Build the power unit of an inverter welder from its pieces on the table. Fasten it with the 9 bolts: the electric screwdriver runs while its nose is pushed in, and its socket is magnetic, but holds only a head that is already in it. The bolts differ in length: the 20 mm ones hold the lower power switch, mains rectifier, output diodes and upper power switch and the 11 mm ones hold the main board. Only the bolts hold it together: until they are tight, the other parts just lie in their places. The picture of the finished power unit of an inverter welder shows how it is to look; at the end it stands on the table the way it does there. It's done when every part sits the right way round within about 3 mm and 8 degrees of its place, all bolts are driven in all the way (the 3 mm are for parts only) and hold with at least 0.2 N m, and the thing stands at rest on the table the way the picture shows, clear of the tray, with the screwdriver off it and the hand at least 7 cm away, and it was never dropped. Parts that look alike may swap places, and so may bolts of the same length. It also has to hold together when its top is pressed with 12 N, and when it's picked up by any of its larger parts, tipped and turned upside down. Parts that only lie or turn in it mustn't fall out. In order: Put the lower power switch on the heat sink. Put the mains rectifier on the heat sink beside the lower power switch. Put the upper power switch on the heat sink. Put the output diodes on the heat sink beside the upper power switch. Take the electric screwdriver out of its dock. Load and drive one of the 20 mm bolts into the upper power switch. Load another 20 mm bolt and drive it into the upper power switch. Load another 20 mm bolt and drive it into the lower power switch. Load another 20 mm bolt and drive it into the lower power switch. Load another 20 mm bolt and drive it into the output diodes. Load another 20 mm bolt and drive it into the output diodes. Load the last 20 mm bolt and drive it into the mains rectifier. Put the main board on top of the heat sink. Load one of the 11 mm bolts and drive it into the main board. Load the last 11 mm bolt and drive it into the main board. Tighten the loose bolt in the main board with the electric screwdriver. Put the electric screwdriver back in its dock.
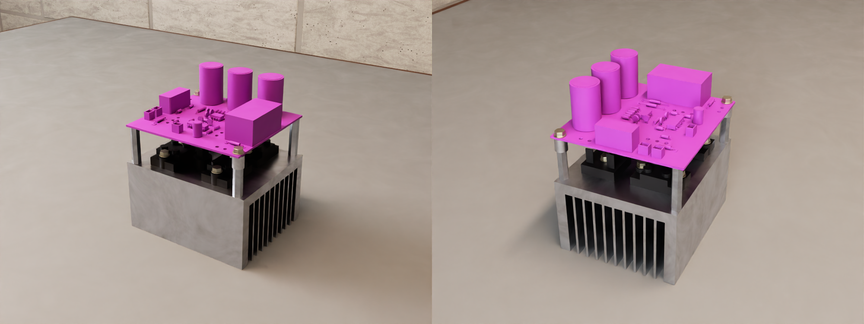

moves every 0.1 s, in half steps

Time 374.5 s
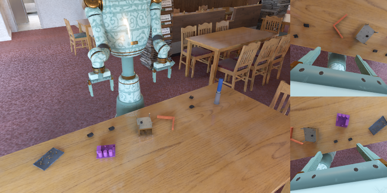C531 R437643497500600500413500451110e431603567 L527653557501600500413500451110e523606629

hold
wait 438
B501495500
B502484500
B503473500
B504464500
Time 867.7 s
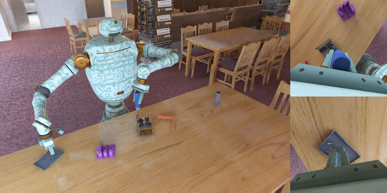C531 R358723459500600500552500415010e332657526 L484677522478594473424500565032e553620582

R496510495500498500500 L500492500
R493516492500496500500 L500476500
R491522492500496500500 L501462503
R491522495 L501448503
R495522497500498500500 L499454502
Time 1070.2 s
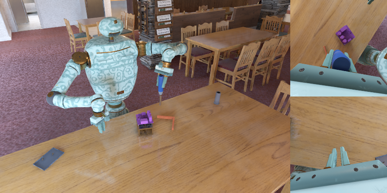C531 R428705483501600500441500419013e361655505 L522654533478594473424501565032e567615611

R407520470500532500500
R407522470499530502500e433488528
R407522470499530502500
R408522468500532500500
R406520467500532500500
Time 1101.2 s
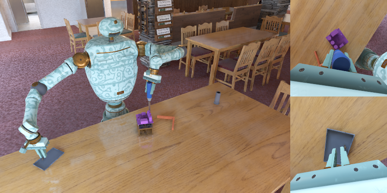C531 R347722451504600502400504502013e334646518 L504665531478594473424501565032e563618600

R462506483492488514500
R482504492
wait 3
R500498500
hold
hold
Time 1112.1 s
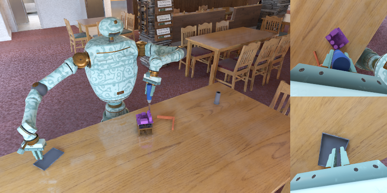C531 R344723449500600500400500498013e334646518 L504668531478594473424501565032e563620600

L500508500
L500508500
L500508500
hold
hold
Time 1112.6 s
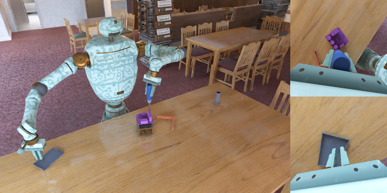C531 R344723449500600500400500498013e334646518 L504669531478594473424501565032e563621600

hold
hold
hold
hold
hold
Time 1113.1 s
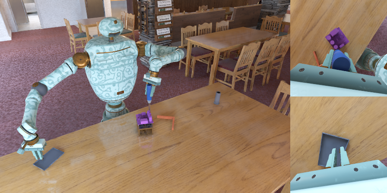C531 R344723449500600500400500498013e334646518 L504669531478594473424501565032e563621600

hold
hold
hold
hold
hold
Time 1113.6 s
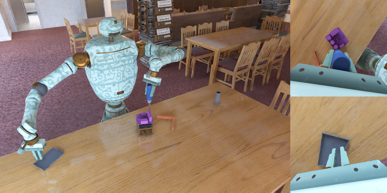C531 R344723449500600500400500498013e334646518 L504669531478594473424501564032e563621600

hold
hold
hold
hold
hold
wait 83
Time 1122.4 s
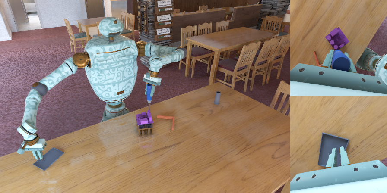C531 R344723449500600500400500498013e334646518 L504669531478594473424501565032e563621600

R500500500500500500503
R501504503500502500500 L500500500
R499508506500504500495 L500492500
R497514510500508500500 L499480502
R497520512500510500500 L499466502
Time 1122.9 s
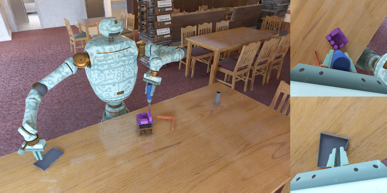C531 R344725450500600500400500503011e334647518 L504667531478594473424501565032e563620600

R497524512500510500500 L499454502
R498524511500506500500 L502452501
R500520504498504499500 L500454500
R499514502 L500460500
R500508500 L500468500
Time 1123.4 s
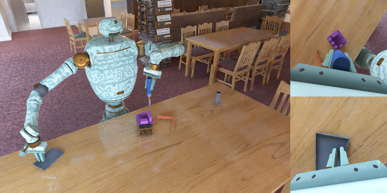C531 R343730452500600499400500507011e334649519 L504656531478594473424501565032e563614600

R500504500 L500478500
L499488502
hold
hold
R499500502500500500489
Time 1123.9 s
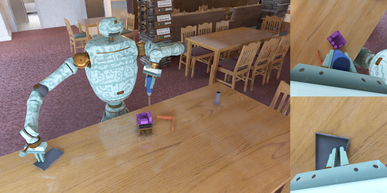C531 R344731451500600499400500507011e335649519 L504654531478594473424501565032e563612600

hold
hold
hold
hold
hold
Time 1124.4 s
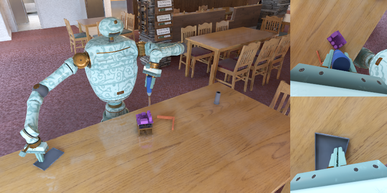C531 R343731451500600499400500507002e335649519 L504654531478594473424501565032e563612600

hold
hold
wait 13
R500496500 L498498499
R500488500 L489496491
R502478501 L476492482
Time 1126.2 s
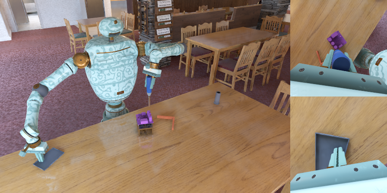C531 R344730451500600499400500507003e334649519 L503654530478594473424501565032e562612599

R505468503501502498500 L459488467
R516462509503506495500 L446486453
R538462517506512490500 L435486444
R560466528510516483500 L429486439
R582472538514522476500 L427484438
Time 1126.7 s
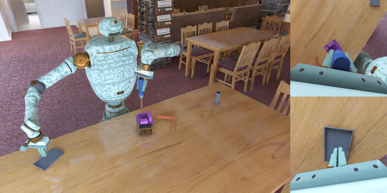C531 R349722454505600502401505513003e331643520 L491652519478594474424501565032e552608583

R595476543514526471500 L429484439
R603478545515530470500 L432484445
R603480545515530470500 L444486454
R606480545517530471500 L460488465
R604480544520528470500 L475492479
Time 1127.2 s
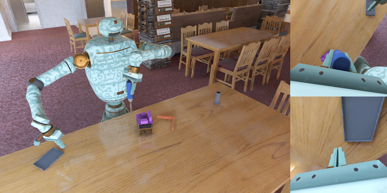C531 R377716466533594510412526540003e328641522 L473649504478594473424501565032e537606569

R606478545521526471500 L489494491
R605476546523526472500
R605476546525526473500
R605476546526524471500
R603476545526524471500
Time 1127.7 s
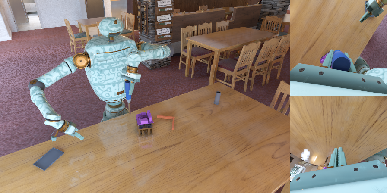C531 R404710477557580518432534565003e329644522 L472648503478594473424501565032e535606568

R602476543528524472500
R601476544528522475500
R601474544528522475500
R601474544531520474500
R600474543533516475500
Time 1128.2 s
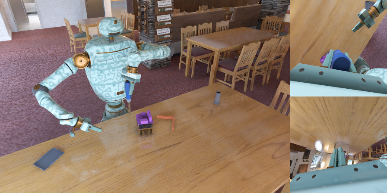C531 R430704488577559522454528584003e334652521 L472648503478594473424501565032e535606568

R601474542533514475500
R600474543533514475500
R599474545533514475500
R598476542532514477500
R592478537528512479500
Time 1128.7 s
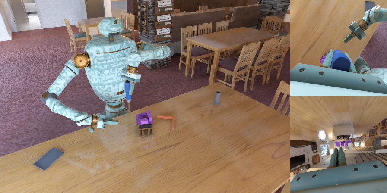C531 R456698499590534526469509595003e345666521 L472648503478594473424501565032e535606568

R585484533522510485500
R570490526515506490500
R554496519
R535500511502502497500
R522500506
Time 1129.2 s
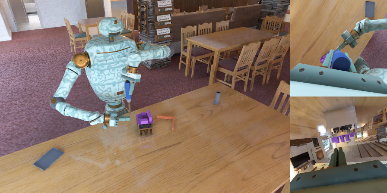C531 R472696505594523526474500597003e355674521 L472648503478594473424501565032e535605568

hold
hold
hold
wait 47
L501500503
L501506503
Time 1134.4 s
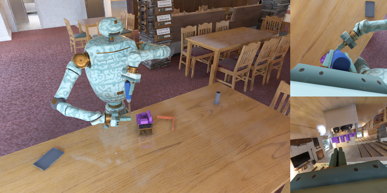C531 R473696505594522525474500597003e356674521 L472648503478594473424501565032e535606568

L502512504
L501518505
L501520505
L500518504
L499514502
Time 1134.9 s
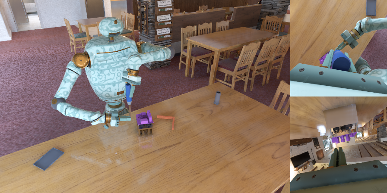C531 R474696505594522525474500597003e356674521 L472653504478594473424501565032e537609568

L499512502
L499508502
L501508503
L501508503
L499508502
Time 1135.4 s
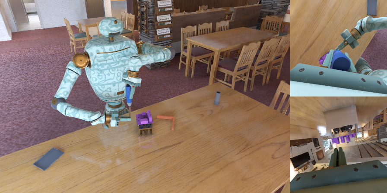C531 R473697505594523525474500597003e356674521 L473655504478594473424501564032e537610568

hold
hold
hold
L502504501
L501500503
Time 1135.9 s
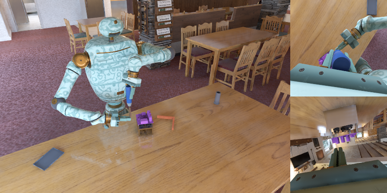C531 R474696505594523525474500597003e356674521 L472656504478594473424501565032e537610568

L501494503
L499494502
L500496500
hold
hold
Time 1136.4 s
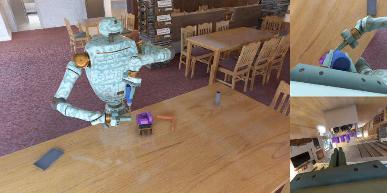C531 R474696505594523525474500597003e356674521 L472655504478594473424500565032e537610568

hold
R499498502
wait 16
R499500502500500500514
R499500502500500500510
hold
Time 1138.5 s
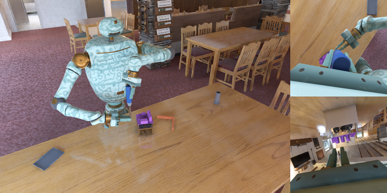C531 R474696505594523525475500597013e356674521 L473655504478594473424501565032e537610568

R494496499 L501494503
R486494496 L503490502
R473492494 L512488500
R464488491497498501500 L522488499
R459478488491494504500 L533488496
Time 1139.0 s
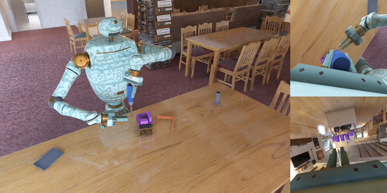C531 R467694504594524525474501596013e352672521 L476654503478594473424501565032e538609569

R461468484480490507500 L540490495
R470456480465486512500 L541494496
R477444475452480516500 L539498497
R483436474445472519500 L527506497
R483432474442468520500 L517514498
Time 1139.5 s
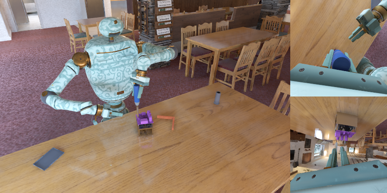C531 R461681498584546528455531584013e348658513 L485654502478594473424501565032e542611572

R484430472441464522500 L507520500
R484428472441460522500 L503522502
R484426475446456522500 L501524503
R483426474450454522500 L499524502
R484426472453450521500 L499524502
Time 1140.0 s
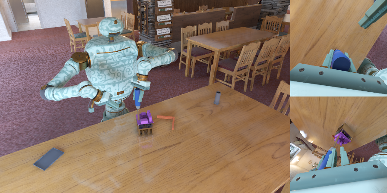C531 R457664491565571526426551545013e356644502 L486660502478594473424501565032e543615573

R484426472455446522500 L499520502
R484430475462448522500 L499514502
R486438480467454521500 L499508502
R490452485475464516500
R493468489482476511500
